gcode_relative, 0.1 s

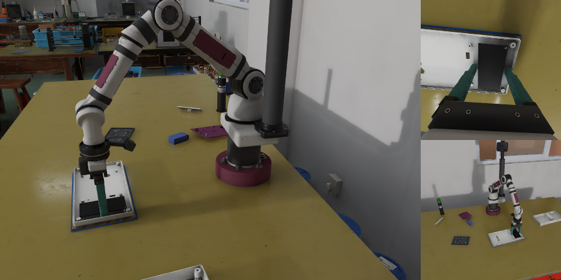R 410 118 785, 0 0 -100, -10 100 0, 66. Camera 314 918 1303, -20 -89 -41, -97 22 0

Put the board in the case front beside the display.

G91 G1 X0.1 Y0.0 Z3.7 A0.0 B0.0 C0.0 S73.1
